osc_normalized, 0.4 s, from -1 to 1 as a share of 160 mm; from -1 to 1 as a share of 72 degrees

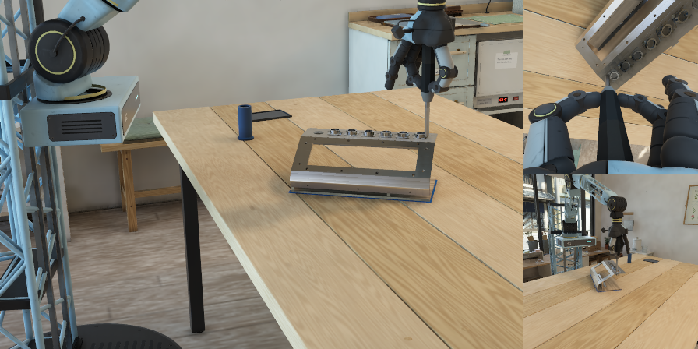R 838 -1 224, -1 6 -100, -42 90 6, 21, tips 0 -26 157, 30 95 177, 0 19 160, -30 95 176. Camera 409 -1680 579, 3 95 -31, 100 -4 -3

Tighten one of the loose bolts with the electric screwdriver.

[0.000, 0.000, 0.000, 0.000, 0.000, 0.000, 0.91, 0.000, 0.000, 0.000, 0.000, 0.000, 0.000, 0.000, 0.000, 0.000, 0.000, 0.000, 0.000]
